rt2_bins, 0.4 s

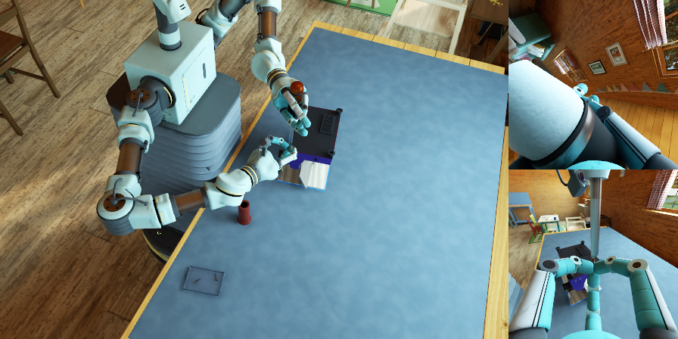R 495 -168 1106, 35 93 -12, 79 -36 -49, 0, tips 0 -8 132, 6 4 132, -6 4 132. L 548 -222 1277, 72 -69 -3, 69 72 1, 20, tips 0 -20 140, 13 -12 155, -14 -7 155. Base. Camera 718 -947 2034, -24 57 -79, 92 40 1

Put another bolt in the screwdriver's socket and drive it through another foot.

0 128 128 128 128 128 128 255 128 128 128 128 128 128 128 128 128 128 128 128 128 128 128 208 128 128 128 128 128 128 128 128 128 128 128 128
